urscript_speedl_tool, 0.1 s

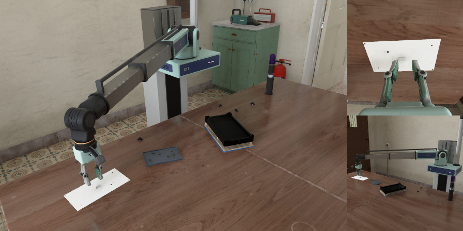R -307 609 771, 0 100 0, -72 0 -69, 34. Base. Camera 658, -2 44 90, 100 5 0

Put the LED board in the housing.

speedl(in_tool([0.006, -0.015, 0.068, 0.00, 0.00, 0.00]), a=5)
rq_move(165)
set_base([0.000, 0.000, 0.00])
